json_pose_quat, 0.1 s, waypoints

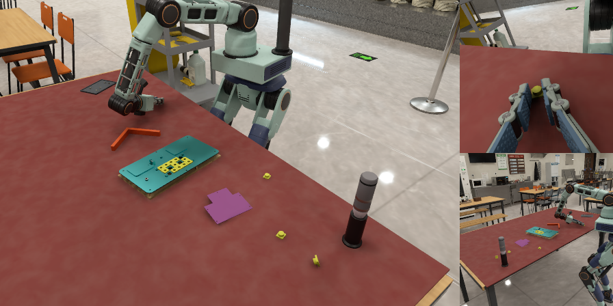R 322 -222 19, -85 -37 -37, -40 92 0, 19. Base. Camera 1172 901 671, -63 -53 -56, -64 77 -1
{"arm": {"position": [0.322, -0.222, 0.019], "rotation": [0.548, 0.167, -0.812, 0.113], "gripper": 0.019}, "base": [0.000, 0.000, 0.000]}

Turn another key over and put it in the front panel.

{"arm": {"rotation": [0.547, 0.173, -0.811, 0.117], "gripper": 0.013}}
